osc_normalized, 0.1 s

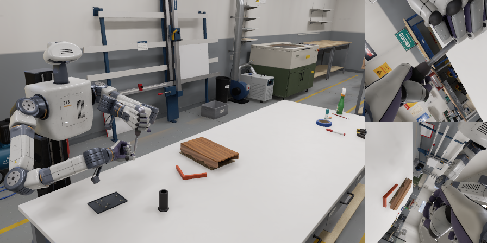R 560 -38 212, 59 77 -24, -80 61 -1, 0, tips 18 41 106, 19 53 107, 6 44 70, -10 41 62, -21 40 56. L 604 26 345, 62 75 -24, -73 66 16, 0, tips 35 -64 103, 20 -38 67, 5 -37 67, -9 -31 65, -21 -29 64. Base. Camera 1391 -1005 815, -50 80 -33, 85 53 3

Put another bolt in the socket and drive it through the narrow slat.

[0.000, 0.000, 0.000, 0.000, 0.000, 0.000, 1.00, 0.000, 0.000, 0.000, 0.000, 0.000, 0.000, 0.000, 0.000, 0.000, 0.000, 0.000, 0.000, 0.000, 0.000, 0.000, 0.000, 0.000, 0.000, 0.000, 0.000, 0.000, 1.00, 0.000, 0.000, 0.000, 0.000, 0.000, 0.000, 0.000, 0.000, 0.000, 0.000, 0.000, 0.000, 0.000, 0.000, 0.000, 0.000, 0.000, 0.000]
